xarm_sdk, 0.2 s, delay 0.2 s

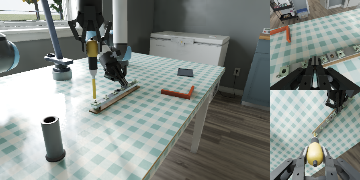R 397 -152 238, 1 -1 -100, 71 71 0, 36. L 385 37 55, 77 -11 -63, -23 -97 -11, 2. Camera 843 -585 342, -49 78 -39, 84 54 3
right.set_servo_cartesian([397.4, -152.5, 237.7, 180.0, 0.4, 135.0])
right.set_gripper_position(359)
left.set_servo_cartesian([384.8, 36.8, 54.9, -169.9, -50.2, -21.2])
left.set_gripper_position(16)

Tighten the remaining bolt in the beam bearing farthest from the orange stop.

right.set_servo_cartesian([395.0, -151.9, 235.2, 179.6, 0.4, 135.0])
right.set_gripper_position(244)
left.set_servo_cartesian([386.7, 36.9, 50.0, -169.5, -49.9, -21.4])
left.set_gripper_position(60)
